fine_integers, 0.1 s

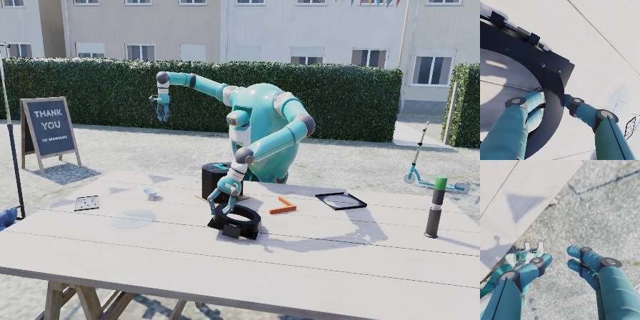R 398 -391 299, 0 0 -100, 4 -100 0, 22, tips 0 -21 146, 12 18 146, -12 19 147. L 567 473 71, 43 -14 -89, 82 -37 45, 2, tips 0 10 143, 12 -9 145, -12 -9 144. Base. Camera 1176 1453 587, -57 -78 -26, -81 58 3
39822,-39070,29851,31398,603,36,2198,0,-2053,14586,1152,1844,14619,-1151,1867,14709,56689,47291,7144,23019,15065,4112,183,0,980,14292,1152,-892,14465,-1151,-934,14425,0,0,0

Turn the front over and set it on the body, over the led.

39794,-39100,29808,31393,601,27,2188,0,-2061,14584,1152,1851,14614,-1152,1831,14705,55527,47748,10439,21612,14223,5155,0,0,-689,13444,1151,209,13956,-1151,253,13945,0,-1,-3
